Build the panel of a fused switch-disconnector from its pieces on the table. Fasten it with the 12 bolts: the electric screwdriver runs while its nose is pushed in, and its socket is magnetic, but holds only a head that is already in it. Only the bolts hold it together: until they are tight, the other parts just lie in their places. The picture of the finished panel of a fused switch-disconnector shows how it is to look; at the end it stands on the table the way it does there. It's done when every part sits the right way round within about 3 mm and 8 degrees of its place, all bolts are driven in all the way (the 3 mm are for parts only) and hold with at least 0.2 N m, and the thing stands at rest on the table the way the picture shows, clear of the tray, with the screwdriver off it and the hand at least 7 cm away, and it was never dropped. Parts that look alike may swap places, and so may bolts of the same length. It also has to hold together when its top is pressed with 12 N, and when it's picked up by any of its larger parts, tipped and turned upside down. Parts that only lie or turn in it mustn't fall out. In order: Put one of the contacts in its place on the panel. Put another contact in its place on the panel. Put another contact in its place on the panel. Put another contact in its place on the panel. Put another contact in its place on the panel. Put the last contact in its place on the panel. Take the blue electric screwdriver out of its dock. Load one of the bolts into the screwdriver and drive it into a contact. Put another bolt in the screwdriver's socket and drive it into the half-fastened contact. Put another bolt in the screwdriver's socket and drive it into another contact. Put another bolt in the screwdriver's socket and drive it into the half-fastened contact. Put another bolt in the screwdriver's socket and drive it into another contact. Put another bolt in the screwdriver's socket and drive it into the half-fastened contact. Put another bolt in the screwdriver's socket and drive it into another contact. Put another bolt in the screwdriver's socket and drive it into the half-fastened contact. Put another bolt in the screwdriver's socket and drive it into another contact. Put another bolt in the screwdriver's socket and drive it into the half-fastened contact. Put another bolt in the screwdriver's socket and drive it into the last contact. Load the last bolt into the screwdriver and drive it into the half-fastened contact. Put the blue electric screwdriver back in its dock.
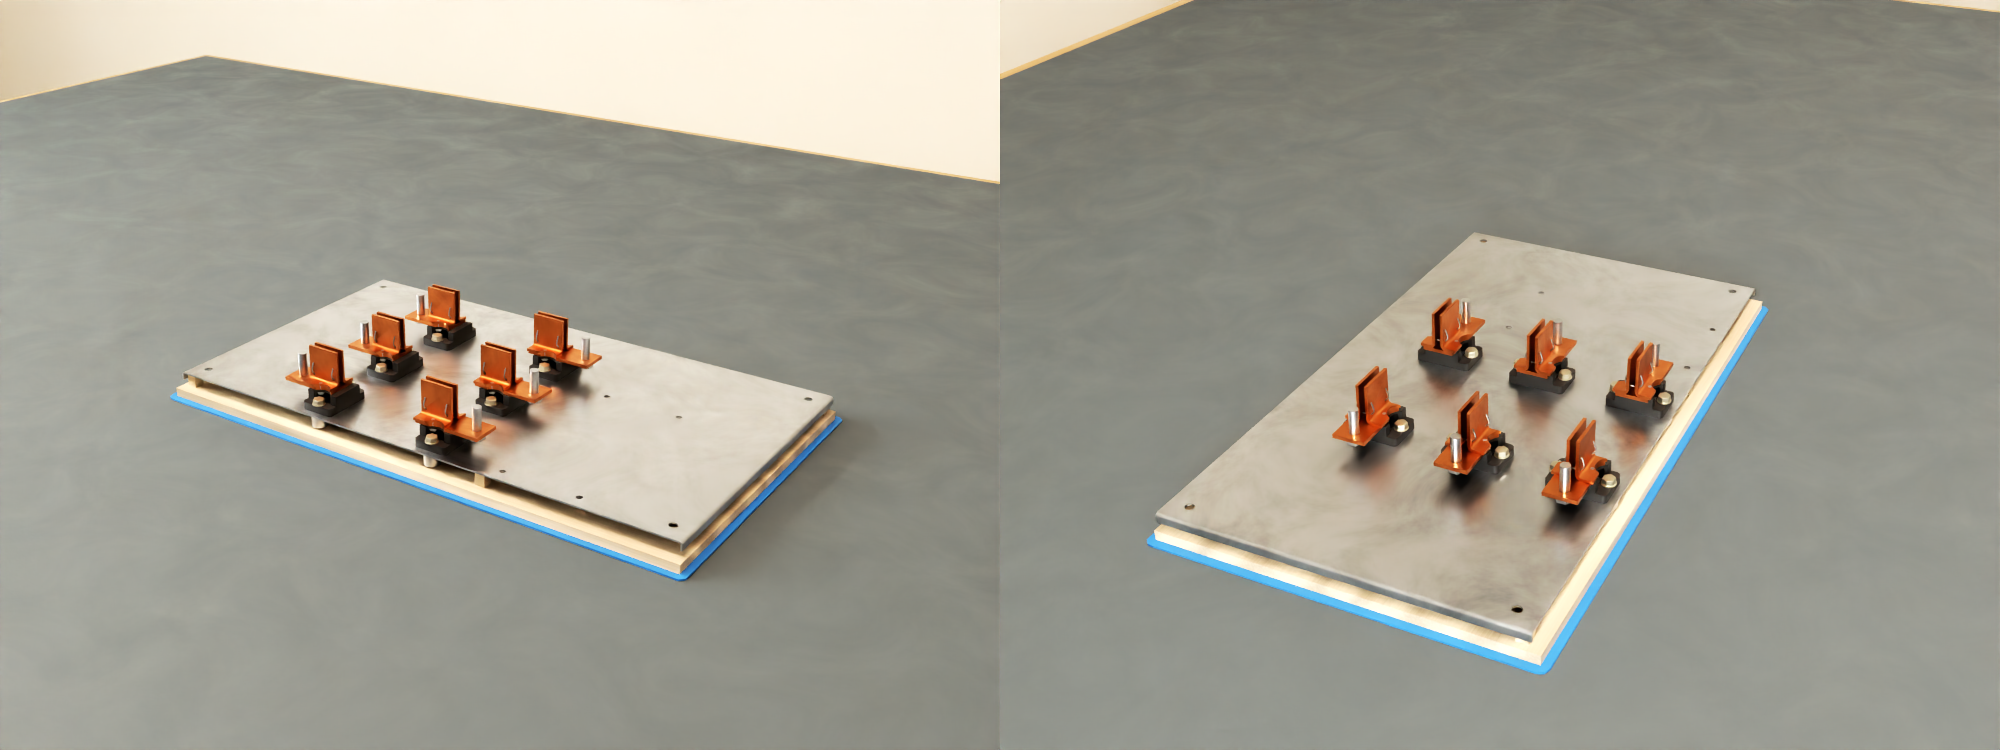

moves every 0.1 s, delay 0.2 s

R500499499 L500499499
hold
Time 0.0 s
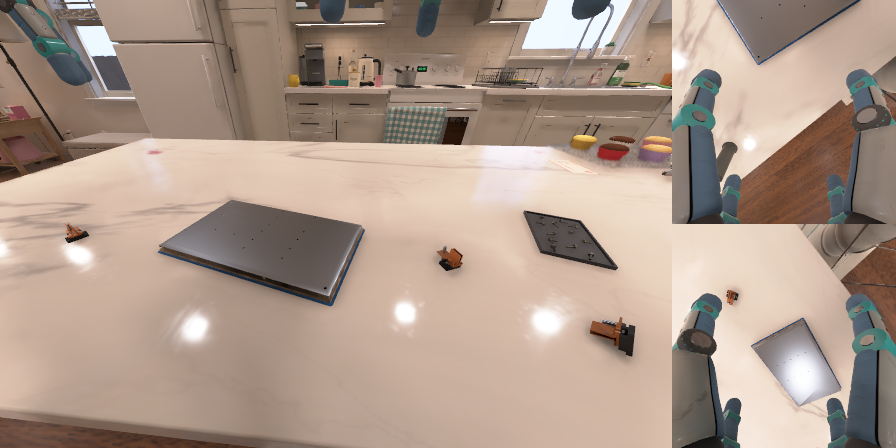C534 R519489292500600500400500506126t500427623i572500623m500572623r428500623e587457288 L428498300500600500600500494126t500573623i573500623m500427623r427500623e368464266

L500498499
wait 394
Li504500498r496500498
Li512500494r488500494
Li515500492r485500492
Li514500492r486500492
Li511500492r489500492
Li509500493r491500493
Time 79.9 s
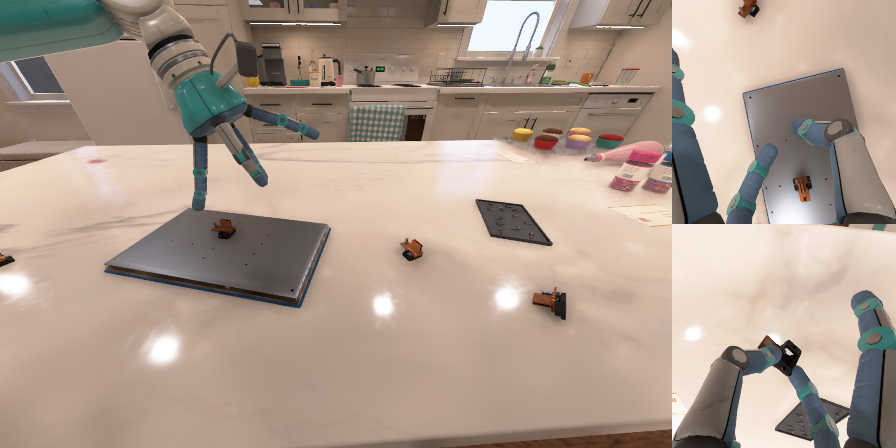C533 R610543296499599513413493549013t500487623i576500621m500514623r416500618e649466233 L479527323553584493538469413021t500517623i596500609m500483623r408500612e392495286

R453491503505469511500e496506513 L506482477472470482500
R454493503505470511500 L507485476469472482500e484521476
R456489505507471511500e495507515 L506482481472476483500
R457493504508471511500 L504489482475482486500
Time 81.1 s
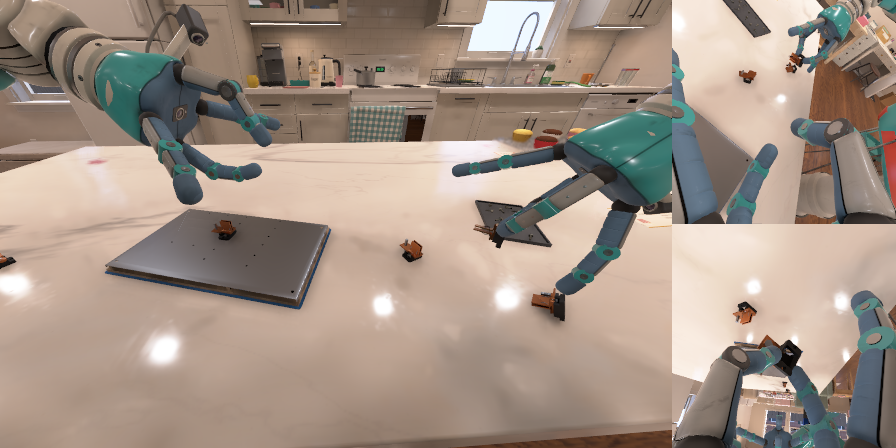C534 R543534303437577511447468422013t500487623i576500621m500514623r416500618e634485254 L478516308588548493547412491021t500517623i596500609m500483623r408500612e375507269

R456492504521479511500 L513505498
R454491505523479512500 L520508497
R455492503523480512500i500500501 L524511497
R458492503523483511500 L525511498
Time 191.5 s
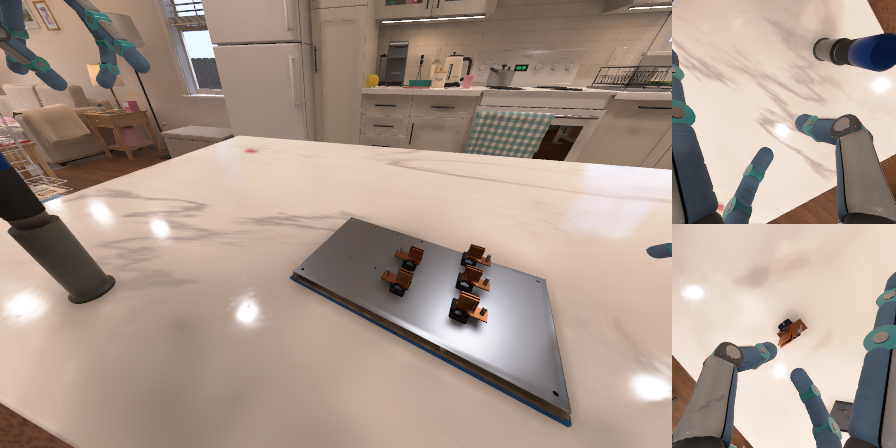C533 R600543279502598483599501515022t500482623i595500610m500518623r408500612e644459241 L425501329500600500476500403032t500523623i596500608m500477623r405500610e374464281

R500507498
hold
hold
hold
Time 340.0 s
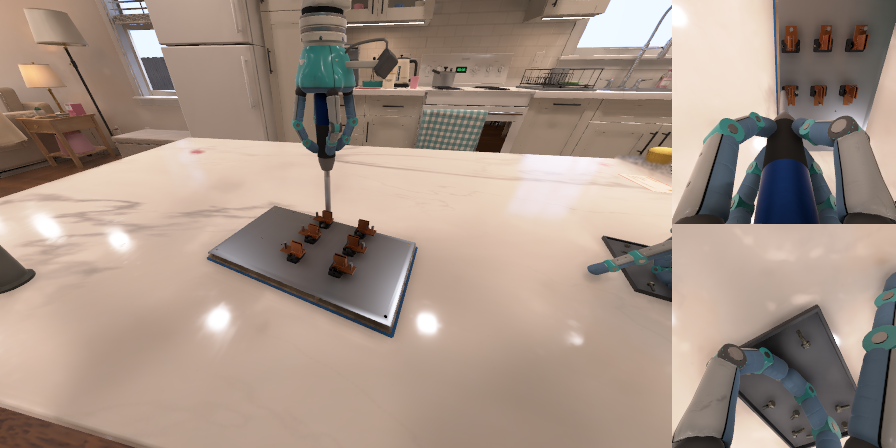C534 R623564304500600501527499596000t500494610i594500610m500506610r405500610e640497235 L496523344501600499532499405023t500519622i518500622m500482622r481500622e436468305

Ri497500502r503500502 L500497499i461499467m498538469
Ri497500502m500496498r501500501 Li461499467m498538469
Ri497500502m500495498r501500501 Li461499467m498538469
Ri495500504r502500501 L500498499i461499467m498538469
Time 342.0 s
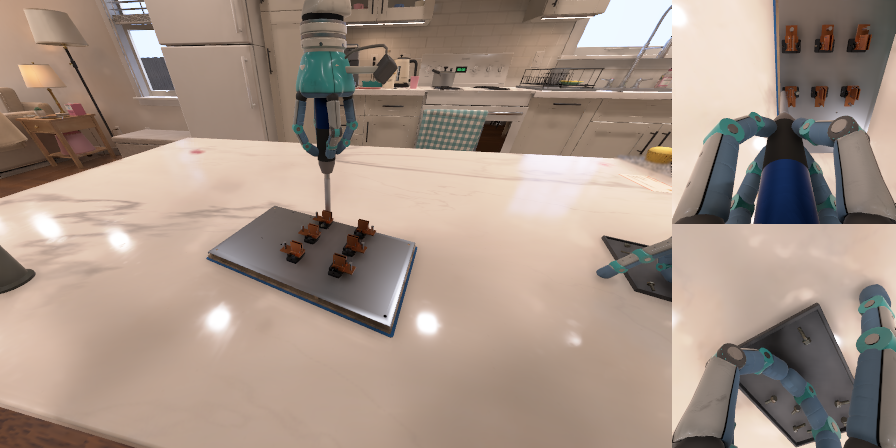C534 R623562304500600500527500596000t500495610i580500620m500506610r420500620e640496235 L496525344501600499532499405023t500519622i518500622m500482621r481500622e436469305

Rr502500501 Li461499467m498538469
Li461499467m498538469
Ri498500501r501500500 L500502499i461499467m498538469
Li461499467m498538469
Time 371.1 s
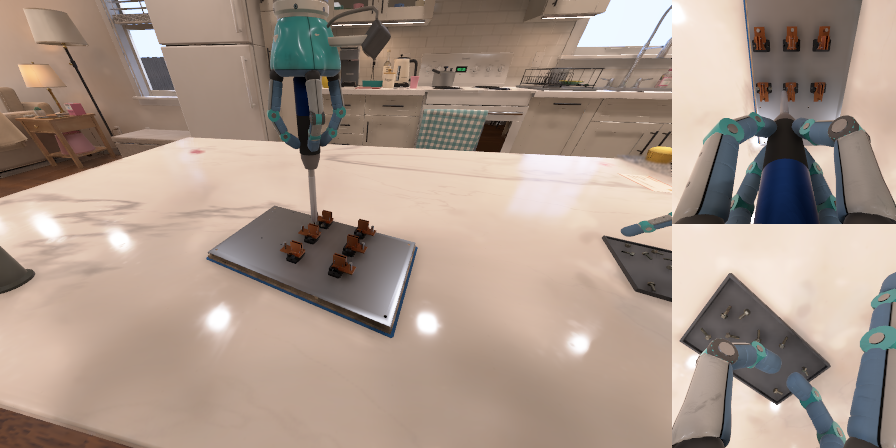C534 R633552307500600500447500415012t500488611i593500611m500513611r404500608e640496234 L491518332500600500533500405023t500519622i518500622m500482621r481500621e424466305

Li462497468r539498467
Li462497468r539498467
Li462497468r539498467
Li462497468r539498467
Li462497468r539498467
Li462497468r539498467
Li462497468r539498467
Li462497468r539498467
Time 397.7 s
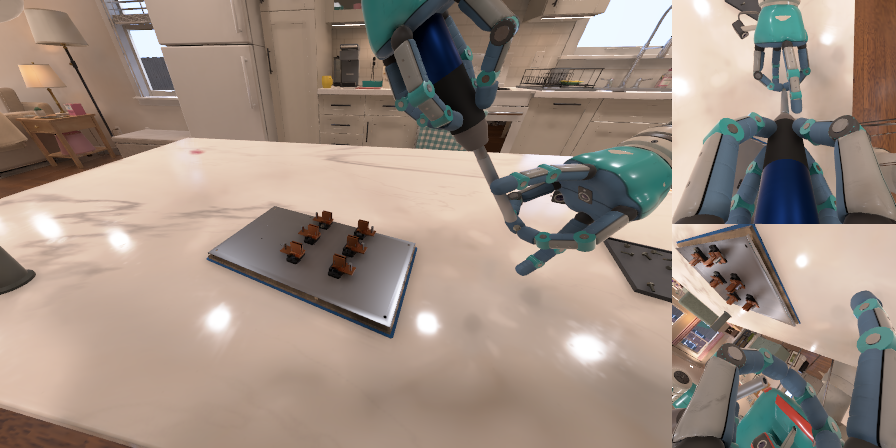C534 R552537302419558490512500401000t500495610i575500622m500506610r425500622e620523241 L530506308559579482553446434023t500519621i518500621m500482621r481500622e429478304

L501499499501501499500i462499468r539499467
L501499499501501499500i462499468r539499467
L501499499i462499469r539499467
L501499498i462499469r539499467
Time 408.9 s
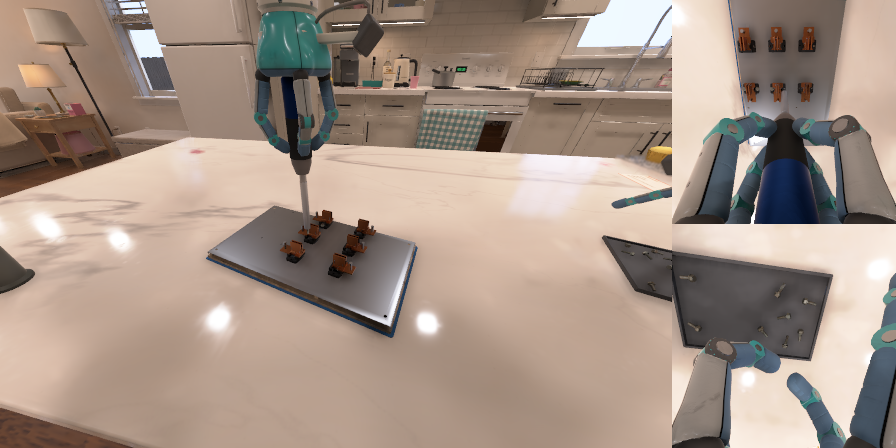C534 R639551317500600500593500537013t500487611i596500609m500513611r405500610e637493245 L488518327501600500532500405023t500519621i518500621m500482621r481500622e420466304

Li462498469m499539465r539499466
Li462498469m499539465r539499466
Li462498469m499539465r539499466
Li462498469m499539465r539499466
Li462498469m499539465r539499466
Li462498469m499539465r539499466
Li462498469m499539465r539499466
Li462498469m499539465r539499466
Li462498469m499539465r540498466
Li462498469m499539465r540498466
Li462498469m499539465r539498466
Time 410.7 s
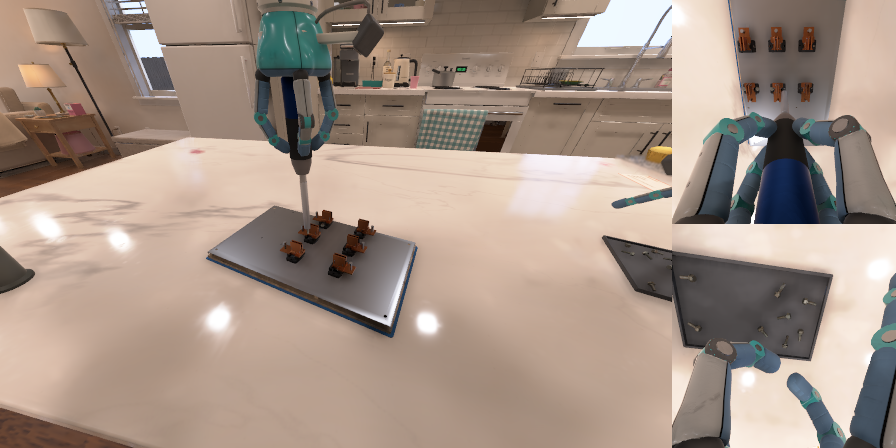C534 R639551317500600500593500537013t500487611i596500609m500513611r405500610e637493245 L488518327501600500532500405023t500519621i518500621m500482621r481500622e420466304

Li462498469m499539464r539498466
Li462498469m499539464r539498466
Li462498469m499539464r540498466
Li462498469m499539464r540498466
Li462498469m499539464r540498466
Li462498469m499539464r539498465
Li462498469m499539464r539498465
Li462498469m499539464r539498466
Li462498469m499539464r539498466
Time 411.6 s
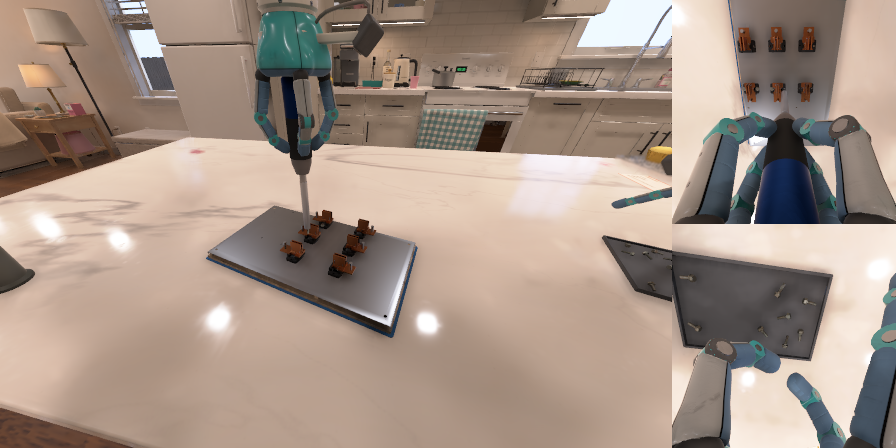C534 R639551317500600500593500537013t500487611i596500609m500513611r405500610e637493245 L488518327501600500532500405023t500519622i518500621m500482621r481500622e420466304

Li462498469m499539464r540498466
Li462498469m499539464r540498466
Li462498469m499539464r540498465
Li462498469m499539464r540498465
Li462498469m499539464r539498465
Li462498469m499539464r539498466
Li462498469m499539464r539498466
Li462498469m499539464r540498465
Li462498469m499539464r540498465
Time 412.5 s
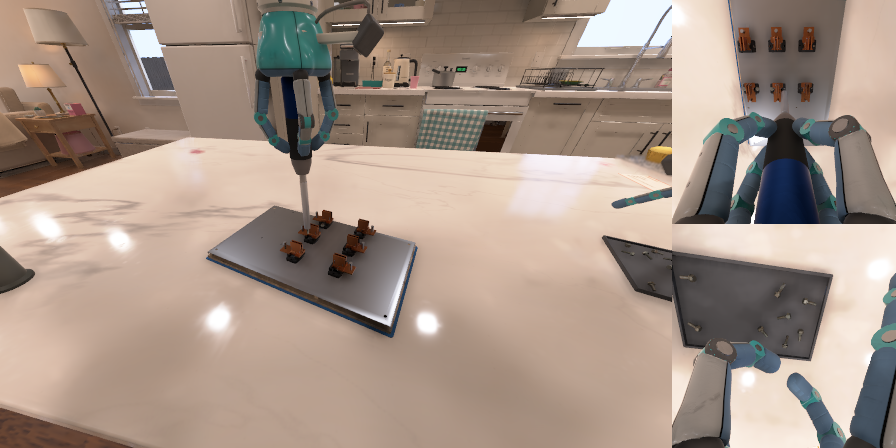C534 R639551317500600500593500537013t500487611i596500609m500513611r405500610e637493245 L488518327501600500532500405023t500519622i518500621m500482621r481500622e420466304

Li462498469m499539464r540498465
Li462498469m499539464r539498465
Li462498469m499539464r539498465
Li462498469m499539464r540498465
Li462498469m499539464r540498465
Li462498469m499539464r540498465
Li462498469m499539464r539498465
Li462498469m499539464r539498465
Li462498469m499539464r540498465
R500499499 Li462498469m499539464r540498465
R500504500 L500500499i462498469m499539464r540498465
R500509501500501500500 L499503499i462498469m499539464r540498465
R500516501500502500500 L499504498i462498469m499539464r540498465
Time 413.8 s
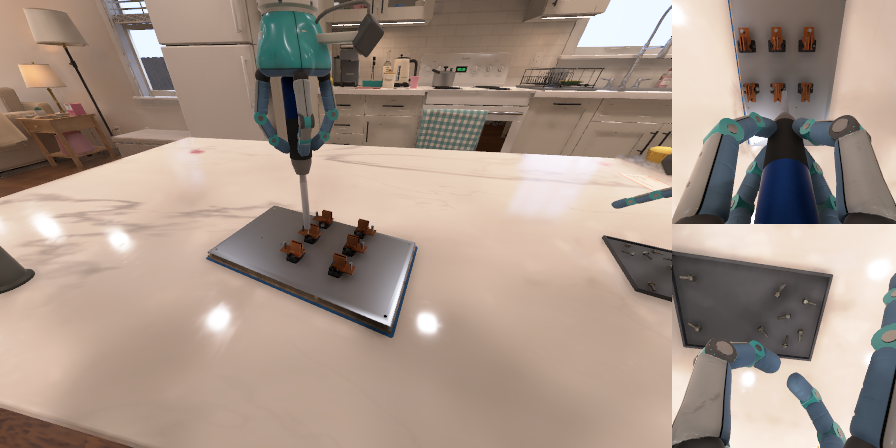C534 R639552317500600500593500537013t500487611i596500609m500513611r405500610e637494245 L488518327501600500532500405023t500519622i518500621m500482621r481500622e420466304

R500519501501503499500 L500503498i462498469m499539464r540498465
R500518500 L500502499i462498469m499539464r540498465
R500514499500501500500 L500501499i462498469m499539464r540498465
R500508499 L500500500i462498469m499539464r540498465
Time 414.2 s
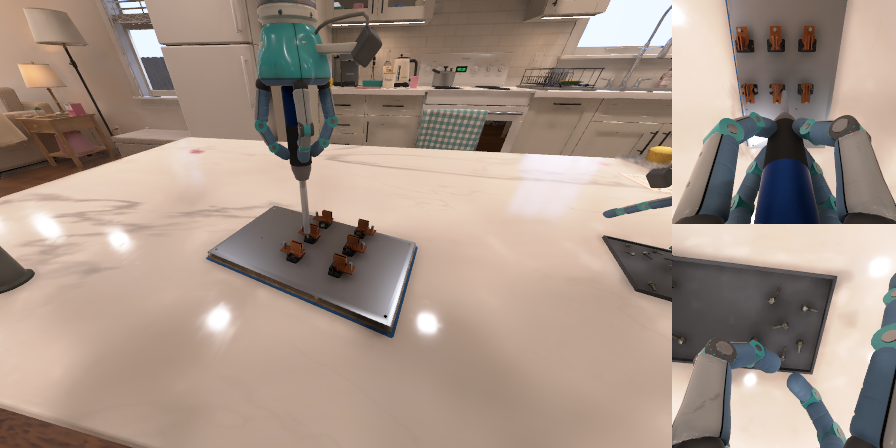C534 R639560317501600500594499534013t500487611i596500609m500513611r405500610e635497246 L488521327501600500532500405023t500519622i518500621m500482621r481500622e419467304

R500503499 L500500499i462498469m499539464r540498465
Li462498469m499539464r540498465
R499499499 L500499499i462498469m499539464r540498465
Li462498469m499539464r540498465
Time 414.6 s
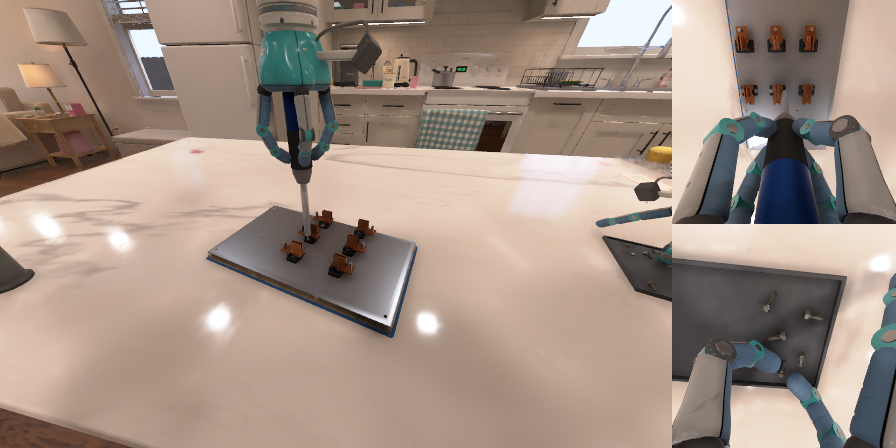C534 R639563317500600500594500533013t500487611i596500609m500513611r405500610e634499246 L488522327501600500532500405023t500519622i518500621m500482621r481500622e419468304

R499500500 L500499499i462498469m499539464r540498465
L500499499i462498469m499539464r540498465
R500498499 Li462498469m499539464r540498465
Li462498469m499539464r540498465
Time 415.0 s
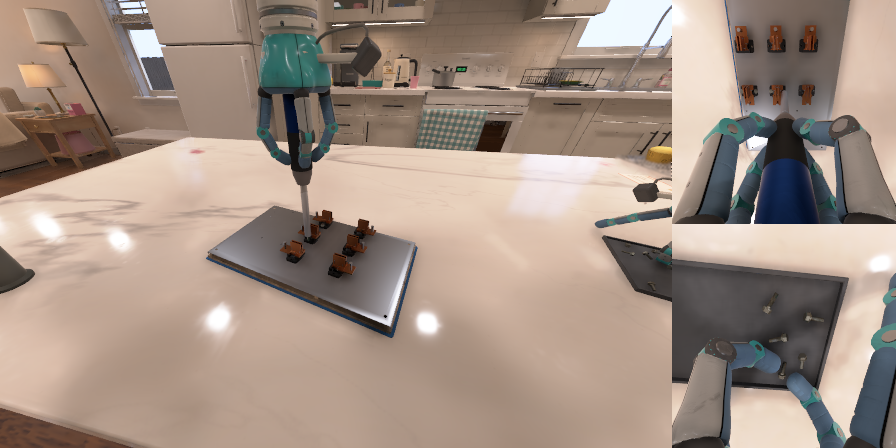C534 R639563318500600500594500533013t500487611i596500609m500513611r405500610e634499247 L488523327501600500533500405023t500519622i518500621m500482621r481500622e420468304

L500498499i462498469m499539464r540498465
Li462498469m499539464r540498465
Li462498469m499539464r540498465
Li462498469m499539464r540498465
Li462498469m499539464r540498465
Li462498469m499539464r540498465
Li462498469m499539464r540498465
Li462498469m499539464r540498465
Lt500473483i462498469m499539464r540498465
Li462498469m499539464r540498465
R500500499 Li462498469m499539464r540498465
R500501499 Li462498469m499539464r540498465
R500502499 Li462498469m499539464r540498465
R500503499 Li462498469m499539464r540498465
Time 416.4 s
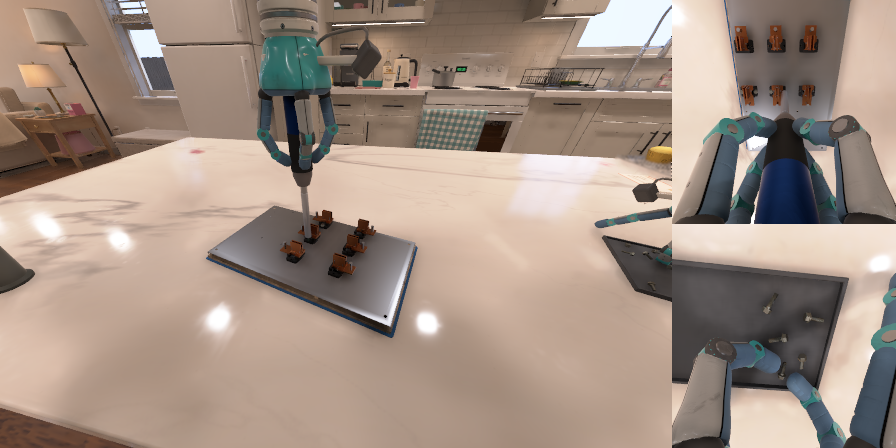C534 R639563317500600500594500533013t500487611i596500609m500513611r405500610e634499246 L488523327501600500532500405023t500519622i518500621m500482621r481500622e420468304

Rt500504500m500496500r499500499 Li462498469m499539464r540498465
Li462498469m499539464r540498465
Rt500504501 Li462498469m499539464r540498465
Rt500504501m500496501 Li462498469m499539464r540498465
Rt500504501m500496501 Li462498469m498539464r540498465
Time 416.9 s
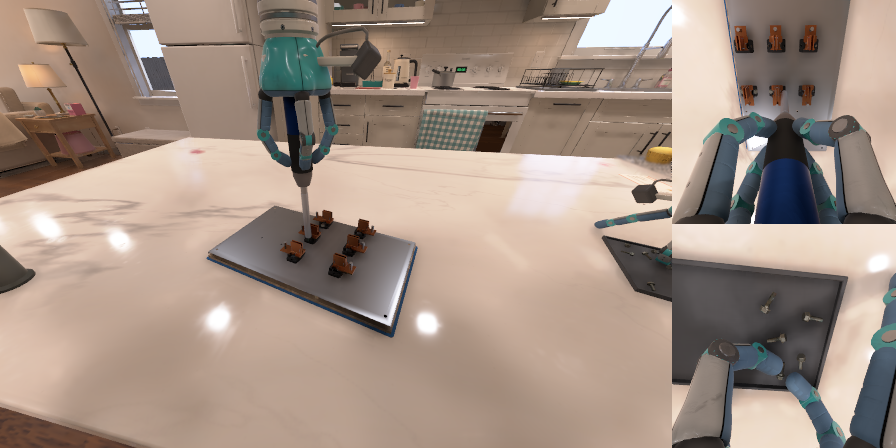C534 R639564318501600500594499533007t500490611i596500609m500511611r406500610e634499247 L488523327501600500532500405023t500519622i518500621m500482621r481500622e420468304

Rt500505500m500495500 Li462498469m498539464r540498465
Rm500495500 Li462498469m498539464r540498465
Rt500499500m500499500 Li462498469m498539464r540498465
Rt500501498i498500502m500496497r499500499 Li462498469m498539464r540498465
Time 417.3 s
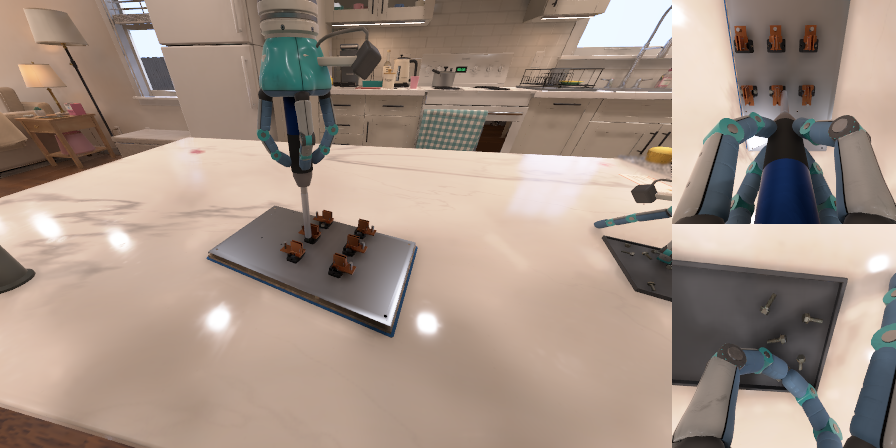C534 R639564318501600500594499533000t500495611i596500609m500507611r406500610e634499247 L488523327501600500532500405023t500519622i518500621m500482621r481500622e420468304

Rt500502498i495500504r501500501e496509499 Li462498469m498539464r540498465
Ri495500504r503500502 Li462498469m498539464r540498465
Rt500503499i495500504m500496498r503500502 Li462498469m498539464r540498465
Rt500503498i495500504m500495497r503500503 L500498499i462498469m498539464r540498465
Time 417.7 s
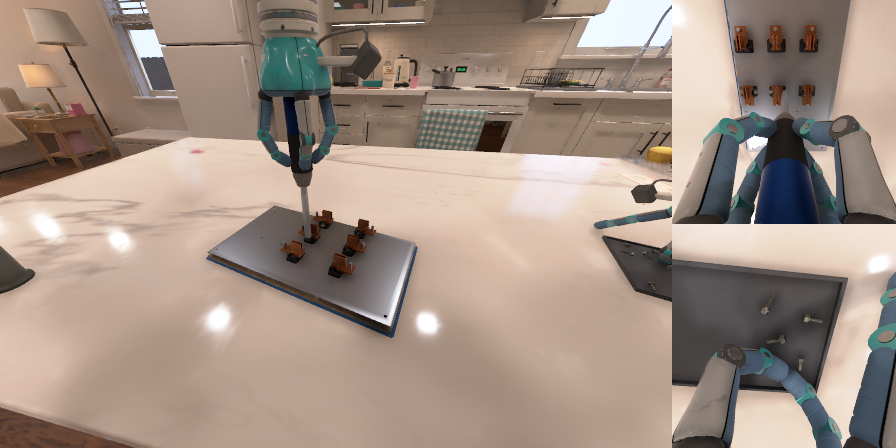C534 R639564318501600500594499534000t500495610i593500611m500506610r407500611e633501246 L488523327501600500533500405023t500519622i518500621m500482621r481500622e420468304

Rt500504498i495500504m500494496r505500504 L500499499i462498469m498539464r540498465
Ri494500504m500493495r505500504 L500501499i462498469m498539464r540498465
R500503498r506500504 L500502499i462498469m498539464r540498465
R500504498t500504497i494500504 L500502499i462498469m498539464r540498465
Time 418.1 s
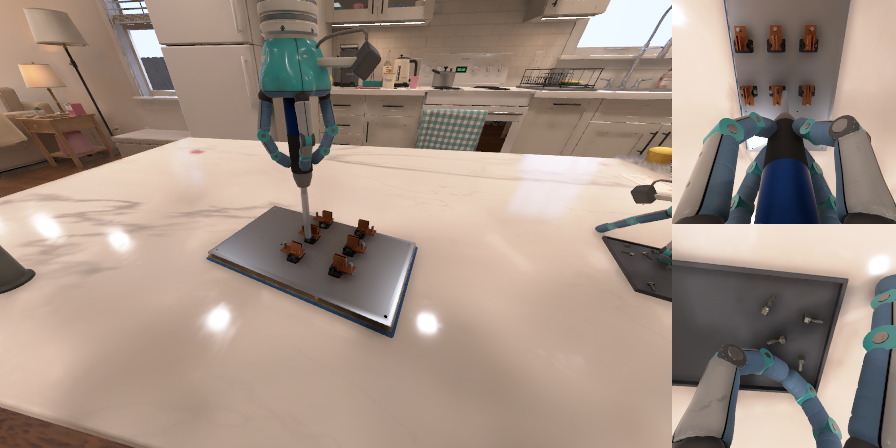C534 R639564318501600500594499534000t500495610i590500614m500507610r410500614e633501246 L488523327501600500533500405023t500519622i518500621m500482621r481500622e420469304

L500502499i462498469m498539464r540498465
L500503499i462498469m498539464r540498465
Li462498469m498539464r540498465
R500502499 Li462498469m498539464r540498465
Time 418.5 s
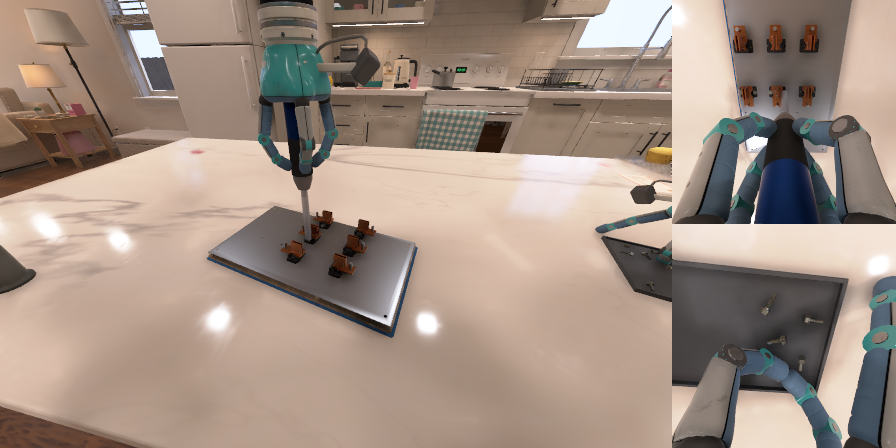C534 R639564318501600500594499534000t500495610i589500615m500507610r410500614e633501247 L488524327501600500532500405023t500519622i518500621m500482621r481500621e420469304

R500500499 Li462498469m498539464r540498465
R500497498r506500504 L500502499i462498469m498539464r540498465
R500495498 L500502499i462498469m498539464r540498465
R500494499t500504498i494500504m500494496r506500504 L500502499i462498469m498539464r540498465
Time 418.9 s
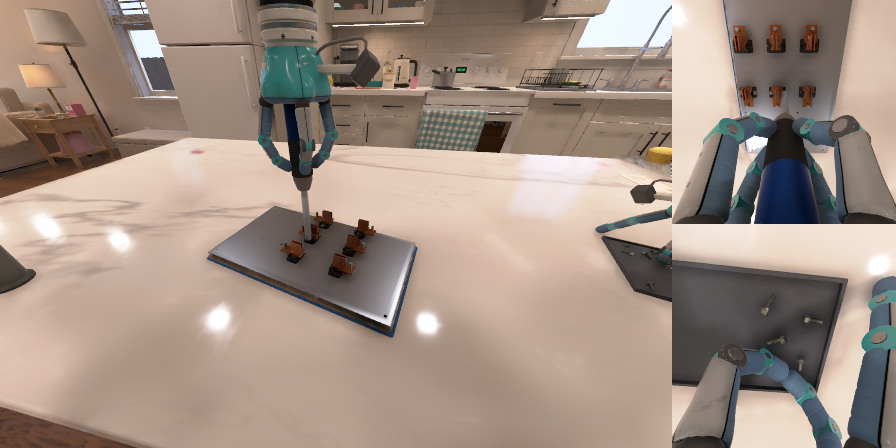C534 R639564318501600500594499534000t500495610i588500615m500506610r412500615e633501247 L488525327501600500532500405023t500519622i518500621m500482621r481500621e419469304

R500494499r506500503 Li462498469m498539464r540498465
Li462498469m498539464r540498465
Ri499500500m500493495r504500502 Li462498469m498539464r540498465
R500498500r504500502 Li462498469m498539464r540498465
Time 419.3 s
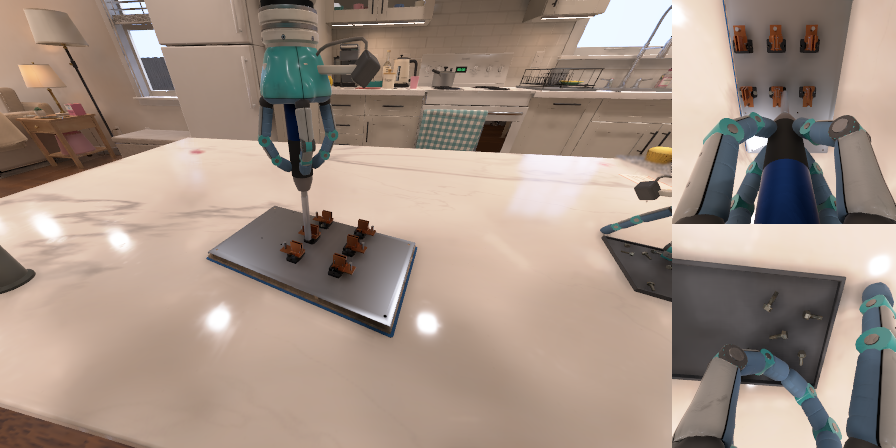C534 R639562317500600500594500533000t500496610i582500619m500507610r420500620e633500246 L488525327501600500533500405023t500519622i518500621m500482621r481500621e420469304

L500502499i462498469m498539464r540498465
Ri497500501r503500501 Li462498469m498539464r540498465
Ri496500502 Li462498469m498539464r540498465
Ri496500502m500494496 Li462498469m498539464r540498465
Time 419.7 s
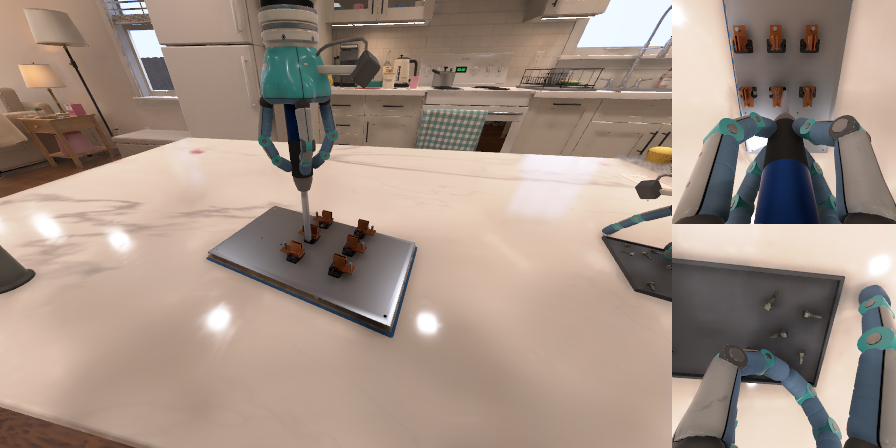C534 R639562317500600500594500533000t500496610i581500619m500507610r423500621e633500246 L488525327501600500533500405023t500519622i518500621m500482621r481500621e420470304

Rt500502498i499500500m500496497r497500499 Li462498469m498539464r540498465
Ri503500498r495500498 Li462498469m498539464r540498465
Ri504500498m500495496r495500498 Li462498469m498539464r540498465
Rt500503498m500494496r498500499 Li462498469m498539464r540498465
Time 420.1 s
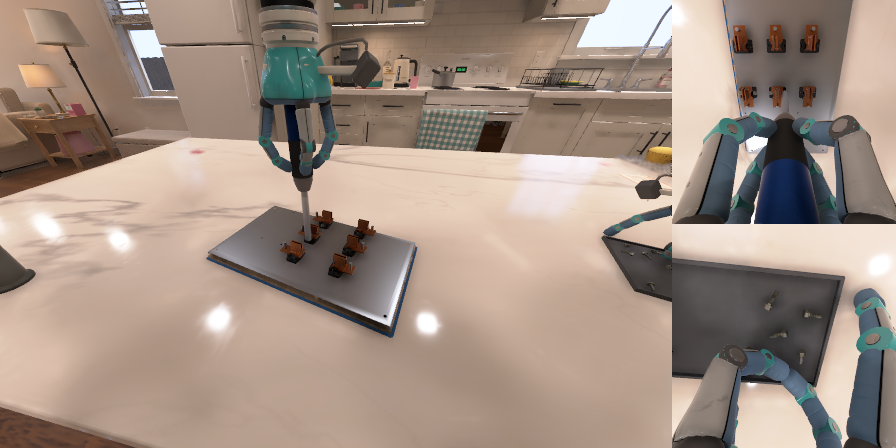C534 R639562318500600500594500533000t500496610i578500621m500507610r422500621e633500246 L488525327501600500533500405023t500519622i518500621m500482621r481500621e420470304

Rt500504497i500500501m500493495r501500500 Li462498469m498539464r540498465
Ri497500502m500492495r502500501 Li462498469m498539464r540498465
Ri496500502r503500502 Li462498469m498539464r540498465
Ri498500501r503500502 Li462498469m498539464r540498465
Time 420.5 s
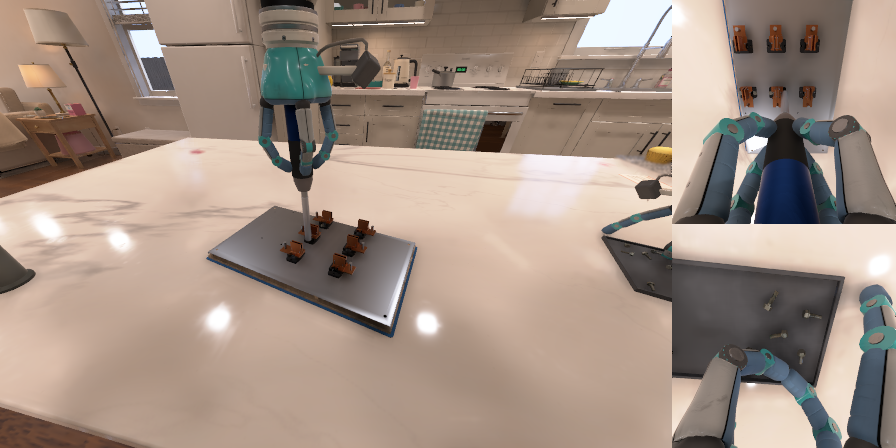C534 R639562318500600500594500533000t500496610i581500619m500506610r420500620e633500246 L488525327501600500533500405023t500519622i518500621m500482621r481500621e420470304

Ri498500501 Li462498469m498539464r540498465
Ri498500501r501500500 Li462498469m498539464r540498465
L500502499i462498469m498539464r540498465
Rr501500500 L499503499i462498469m498539464r540498465
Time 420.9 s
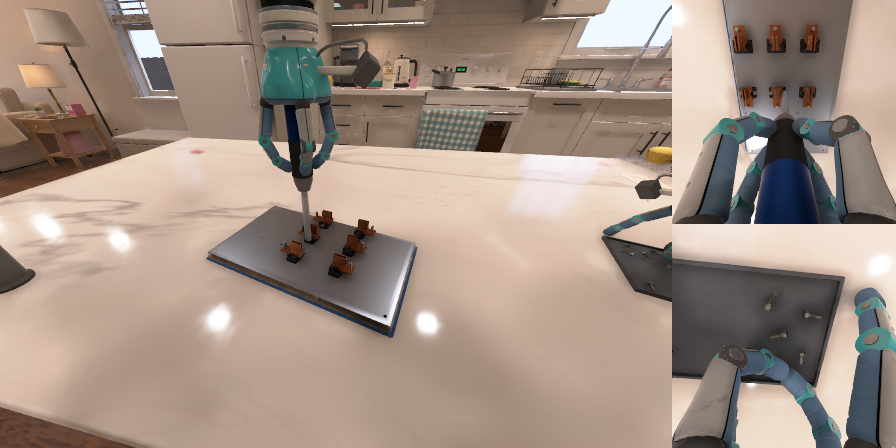C534 R639562318500600500594500533000t500496610i578500621m500506611r422500621e633500246 L488525327501600500533500405023t500519622i518500621m500482621r481500621e420470304

R500498499r502500501 Li462498469m498539464r540498465
R500497499 Li462498469m498539464r540498465
R499495500 Li462498469m498539464r540498465
R499493500500501500500i499500500 Li462498469m498539464r540498465
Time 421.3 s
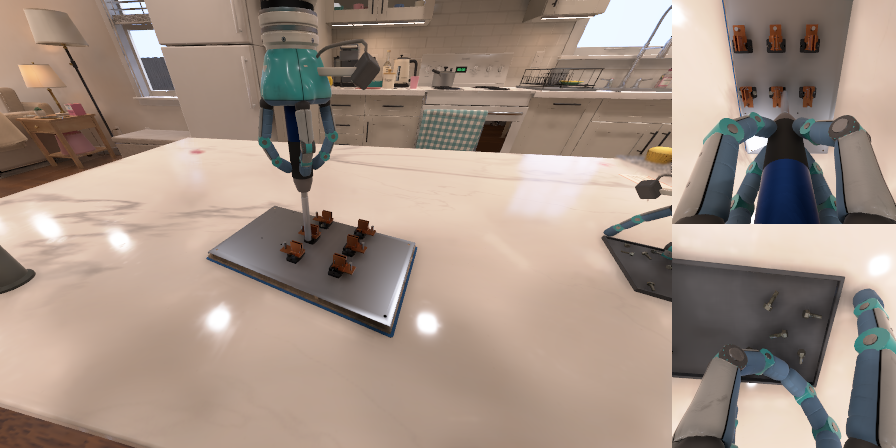C534 R639562317500600500594500533000t500496610i577500621m500506611r423500621e634500246 L488525327501600500533500405023t500519622i518500621m500482621r481500621e419470304

R498491499 Li462498469m498539464r540498465
R496489499500502501500i499500500 L500502499i462498469m498539464r540498465
R493487498500503502500 L500503499i462498469m498539464r540498465
R490484498500504502500 Li462498470m498539465r540498466
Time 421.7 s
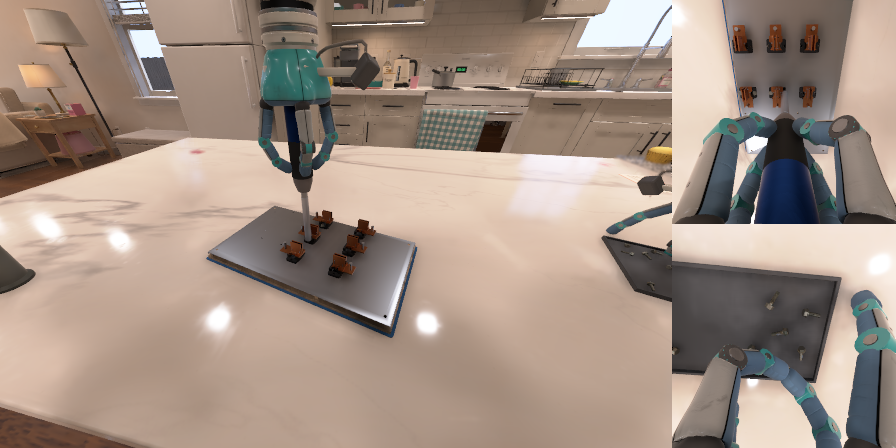C534 R638559317500600500595500532000t500496610i576500622m500506611r425500622e634499246 L488525327501600500533500405023t500519622i518500621m500482621r481500621e420470304

R486483497499505503500 Li462498470m498539465r540498466
R484482497499505504500 Li462498469m498539464r540498465
R482482497499504505500 Li462498469m498539464r540498465
R480483495499502505500 Li462498469m498539464r540498465
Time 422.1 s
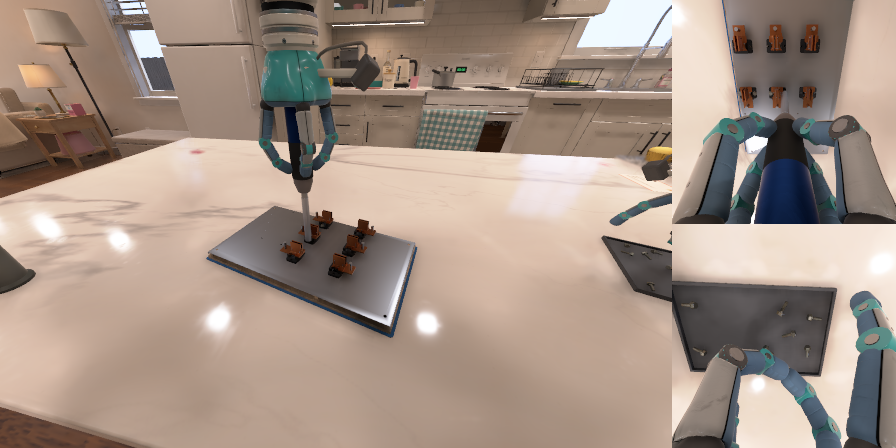C534 R633553317496600499596504526000t500496610i575500622m500506611r425500622e635498245 L488525327501600500533500405023t500519622i518500621m500482621r481500621e420470304

R479484495500497506500 Li462498469m498539464r540498465
R479485495501492506500 Li462498469m498539464r540498465
R480488495502486507500 L500503499i462498469m498539464r540498465
R481491496503481507500 Li462498469m498539464r540498465
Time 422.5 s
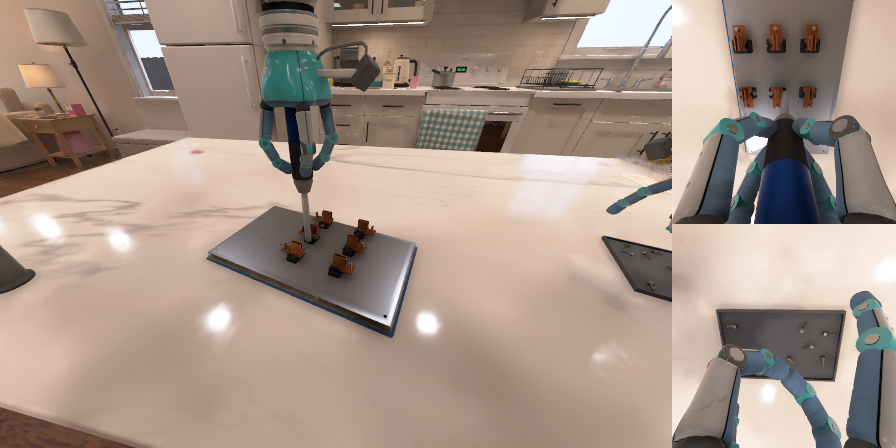C534 R624547315488599499596511527000t500496610i575500622m500506611r425500622e636497244 L488525327501600500533500405023t500519622i518500621m500482621r481500621e420470304

R483493497504476507500 Li462498469m498539464r540498465
R484495497505472507500 Li462498470m498539465r540498466
R485496496507468508500 Li462498470m498539465r540499466
R486497496509465508500 Li462498469m498539464r540499465
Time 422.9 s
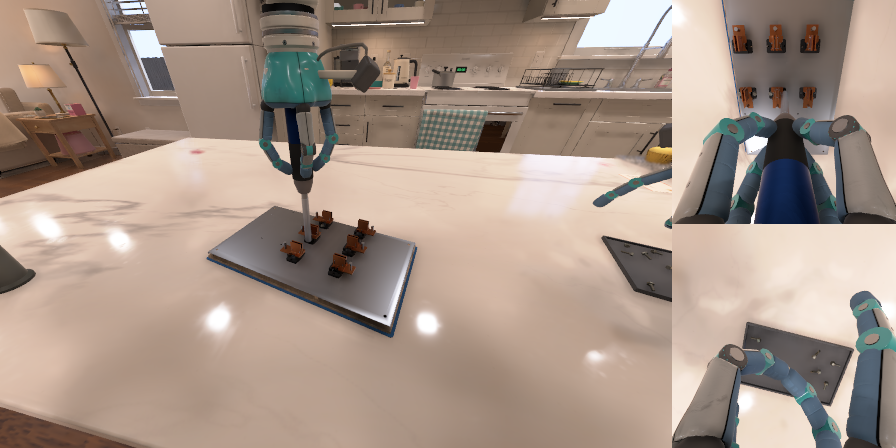C534 R616543313479598499581518555000t500496610i575500622m500506611r425500622e636498243 L488526327501600500533500405023t500519622i518500621m500482621r481500621e420470304

R486497497510464507500 Li462498469m498539464r540499465
R486497498511464507500 Li462498469m498539464r540499465
R486498497512464508500 Li462498470m498539465r540499465
R486498497512463508500 Li462498470m498539465r540499465
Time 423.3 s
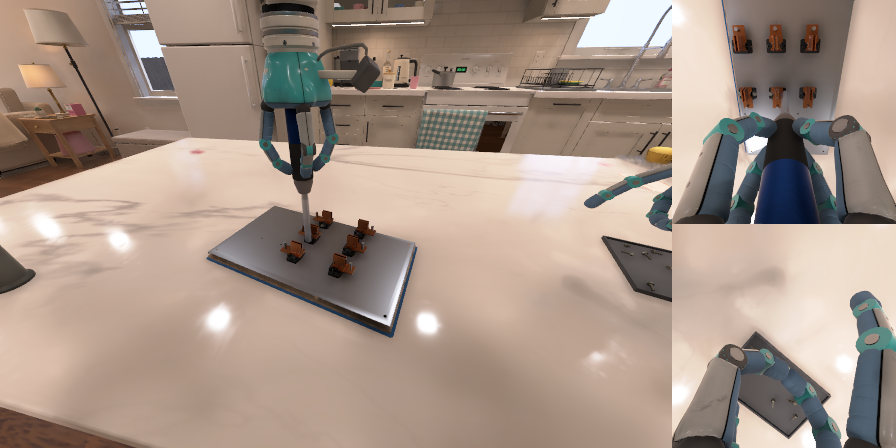C534 R610543312469595498541515590000t500496610i575500622m500506611r425500622e636499242 L488526327501600500533500405023t500519622i518500621m500482621r481500621e420470304

R486498497513464508500 Li462498470m498539465r540499465
R486498497515465508500 Li462498469m498539464r540499465
R486498496516465508500 Li462498469m498539464r540499465
R486497497516466508500 Li462498469m498539464r540499465
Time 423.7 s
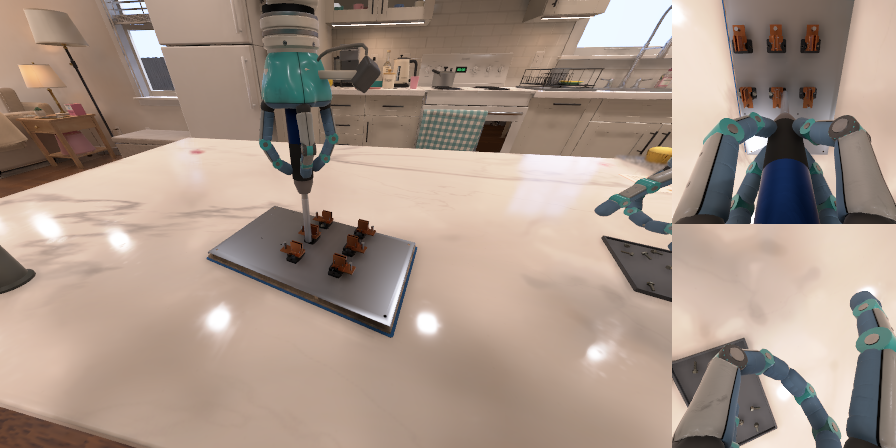C534 R603543311458591497482495598000t500496610i575500622m500506611r425500622e635501242 L488526327501600500533500406023t500519622i518500622m500482621r481500621e420470304

R486498497517466508500 Li462498470m498539465r540499465
R486498497518467508500 Li462498470m498539465r540499465
R486498497519467508500 Li462498470m498539465r540499465
R486498497519467508500 Li462498469m498539464r540499465
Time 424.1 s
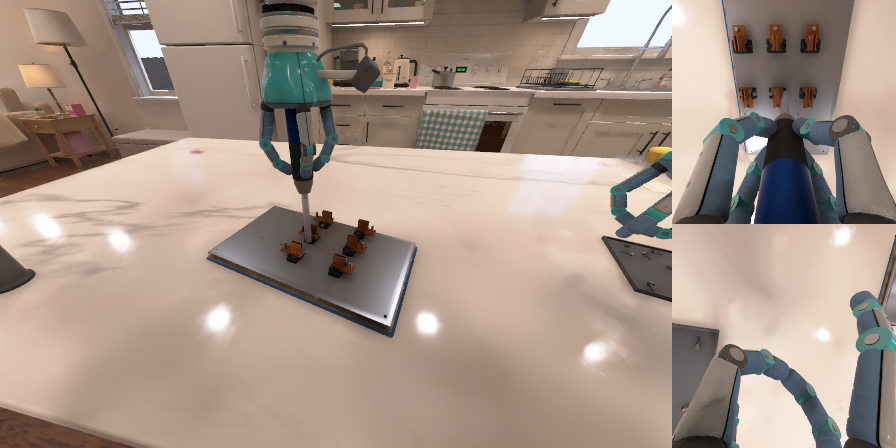C534 R598542310451587496444471577000t500496610i575500622m500506611r425500622e634504241 L488526327501600500533500405023t500519622i518500622m500482621r481500621e420470304

R485498497520468509500 Li462498469m498539464r540499465
R486498497521468509500 Li462498469m498539465r540499465
R487498496522469509500 Lt500473482i462498470m498539465r540499465
R486498497523470509500 Li462498470m498539465r540499465
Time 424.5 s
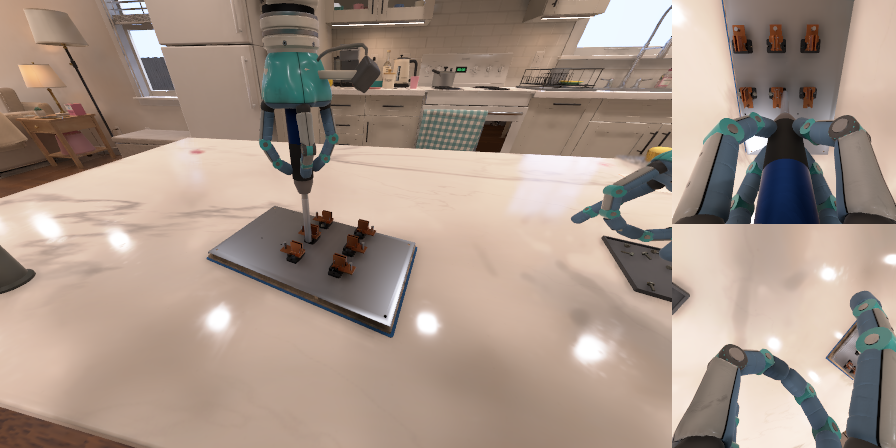C534 R591542309442581495422446532000t500496610i575500622m500506611r425500622e632508241 L488526327501600500533500405023t500519622i518500622m500482621r481500621e420470304

R486498497523470509500 Li462498469m498539465r540499465
R486498497524471509500 Li462498469m498539465r540499465
R486498497525472509500 Li462498469m498539465r540499465
R486498497526472509500 Li462498470m498539465r540499465
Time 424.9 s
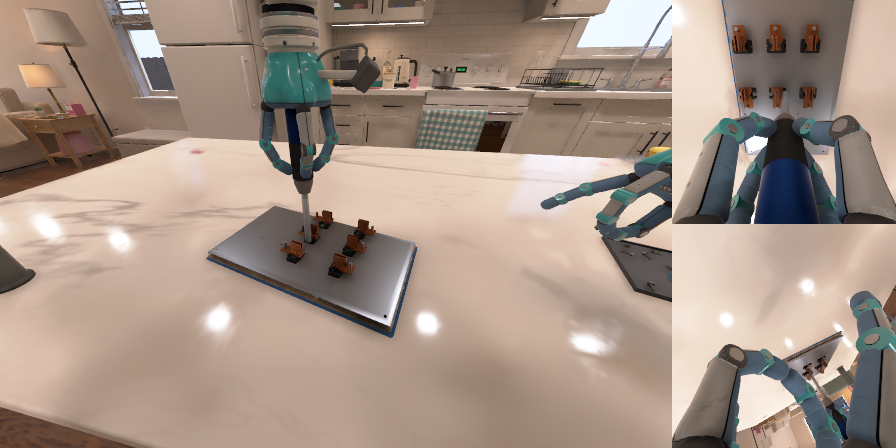C534 R585542308434575493428435476000t500496610i575500622m500506611r425500622e630512241 L488526327501600500533500405023t500519622i518500622m500482621r481500621e420470304

R485498497526473509500 Li462498469m498539465r540499465
R485498497526474509500 Li462498469m498539465r540499465
R485498496526475509500m500492494 Li462498469m498539465r540499465
R485498496526476509500 Li462498469m498539465r540499465
